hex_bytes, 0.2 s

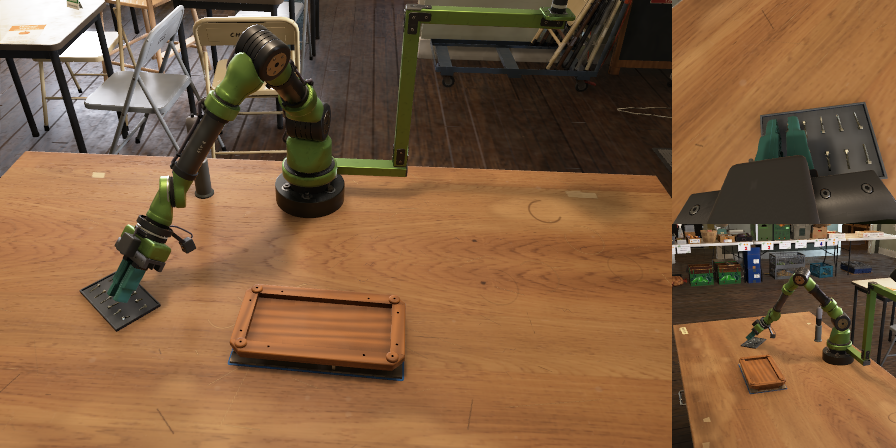R -404 781 783, -47 71 -53, -74 1 67, 11. Camera 830, 1 61 79, 100 -1 0

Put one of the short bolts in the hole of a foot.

7E08088797E68157FDE1A
